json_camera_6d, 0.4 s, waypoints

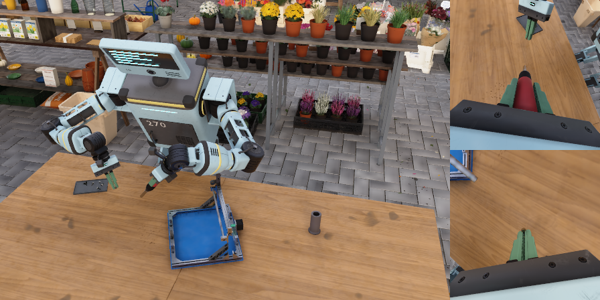R -474 153 1891, 33 90 30, -86 41 -29, 3. L -269 119 1707, -51 46 73, 59 -43 69, 31. Base. Camera 1190, -2 -85 -53
{"right": {"position": [-0.474, 0.153, 1.891], "rotation": [0.383, 0.161, -0.910, -0.863, 0.413, -0.290], "gripper": 0.003}, "left": {"position": [-0.269, 0.119, 1.707], "rotation": [-0.628, -0.777, 0.049, 0.587, -0.431, 0.685], "gripper": 0.031}, "base": [0.000, 0.000, 0.000]}

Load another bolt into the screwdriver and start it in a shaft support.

{"right": {"position": [-0.403, 0.168, 1.849], "rotation": [0.593, -0.233, -0.771, -0.634, 0.455, -0.625], "gripper": 0.000}, "left": {"position": [-0.269, 0.118, 1.707], "rotation": [-0.626, -0.778, 0.048, 0.587, -0.431, 0.686], "gripper": 0.000}, "base": [0.000, 0.000, 0.000]}
